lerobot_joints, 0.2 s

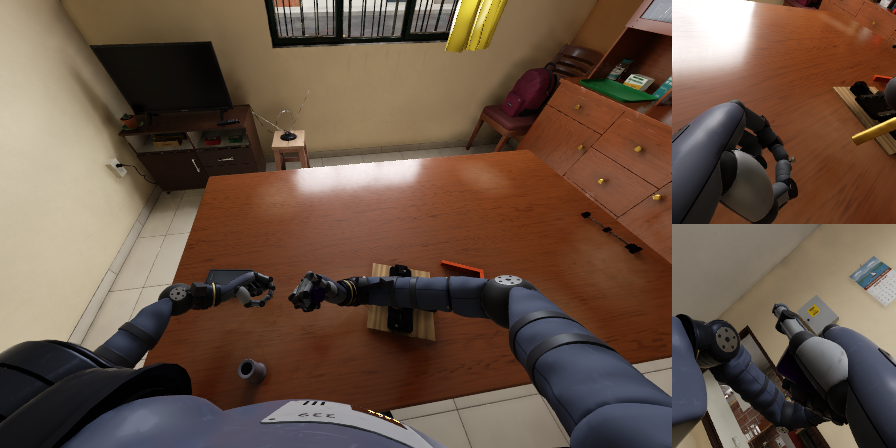R joints 54 13 -110 80 22 77 105, 250 104 260, -90 32 30, 43 67 61, 0, tips 64 98 77, 21 33 76, 5 30 68, -11 28 63, -27 36 69. L joints -29 42 4 108 102 -47 -12, 339 231 75, -15 -81 -57, -99 15 4, 0, tips 18 -41 106, 19 -53 108, 6 -45 63, -10 -42 56, -22 -42 51. Torso joints 747. Base. Head 9 50. Camera 126 13 694, 63 10 -77, 16 -99 0
{"right_j1.pos": 53.9, "right_j2.pos": 12.7, "right_j3.pos": -109.5, "right_j4.pos": 79.6, "right_j5.pos": 22.3, "right_j6.pos": 77.3, "right_j7.pos": 104.6, "right_grip.pos": 0, "right_thumb_x.pos": 63.7, "right_thumb_y.pos": 97.8, "right_thumb_z.pos": 77.4, "right_index_x.pos": 21.1, "right_index_y.pos": 32.7, "right_index_z.pos": 75.6, "right_middle_x.pos": 5.2, "right_middle_y.pos": 30.0, "right_middle_z.pos": 68.0, "right_ring_x.pos": -10.9, "right_ring_y.pos": 28.3, "right_ring_z.pos": 62.6, "right_little_x.pos": -27.2, "right_little_y.pos": 35.6, "right_little_z.pos": 69.2, "left_j1.pos": -29.2, "left_j2.pos": 42.2, "left_j3.pos": 3.8, "left_j4.pos": 107.7, "left_j5.pos": 102.2, "left_j6.pos": -46.7, "left_j7.pos": -12.0, "left_grip.pos": 0, "left_thumb_x.pos": 18.2, "left_thumb_y.pos": -41.0, "left_thumb_z.pos": 105.6, "left_index_x.pos": 18.9, "left_index_y.pos": -53.3, "left_index_z.pos": 107.5, "left_middle_x.pos": 6.3, "left_middle_y.pos": -44.7, "left_middle_z.pos": 62.7, "left_ring_x.pos": -9.8, "left_ring_y.pos": -42.5, "left_ring_z.pos": 56.0, "left_little_x.pos": -21.8, "left_little_y.pos": -41.7, "left_little_z.pos": 50.7, "t1.pos": 747.2, "forward.pos": 0.0, "left.pos": 0.0, "turn_left.pos": 0.0, "pan.pos": 9.3, "tilt.pos": 50.0}

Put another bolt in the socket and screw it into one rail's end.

{"right_j1.pos": 53.3, "right_j2.pos": 11.9, "right_j3.pos": -109.7, "right_j4.pos": 77.9, "right_j5.pos": 21.8, "right_j6.pos": 78.2, "right_j7.pos": 104.4, "right_grip.pos": 0, "right_thumb_x.pos": 64.4, "right_thumb_y.pos": 95.4, "right_thumb_z.pos": 79.4, "right_index_x.pos": 21.3, "right_index_y.pos": 32.8, "right_index_z.pos": 69.7, "right_middle_x.pos": 5.2, "right_middle_y.pos": 32.5, "right_middle_z.pos": 62.3, "right_ring_x.pos": -11.0, "right_ring_y.pos": 30.7, "right_ring_z.pos": 58.3, "right_little_x.pos": -27.3, "right_little_y.pos": 36.1, "right_little_z.pos": 65.6, "left_j1.pos": -25.6, "left_j2.pos": 41.6, "left_j3.pos": 1.0, "left_j4.pos": 105.3, "left_j5.pos": 104.7, "left_j6.pos": -51.1, "left_j7.pos": -14.5, "left_grip.pos": 0, "left_thumb_x.pos": 18.9, "left_thumb_y.pos": -45.4, "left_thumb_z.pos": 102.8, "left_index_x.pos": 19.7, "left_index_y.pos": -47.7, "left_index_z.pos": 104.2, "left_middle_x.pos": 6.3, "left_middle_y.pos": -44.8, "left_middle_z.pos": 63.2, "left_ring_x.pos": -9.9, "left_ring_y.pos": -42.6, "left_ring_z.pos": 55.9, "left_little_x.pos": -21.5, "left_little_y.pos": -41.7, "left_little_z.pos": 50.6, "t1.pos": 747.3, "forward.pos": 0.0, "left.pos": 0.0, "turn_left.pos": 0.0, "pan.pos": 9.2, "tilt.pos": 50.0}
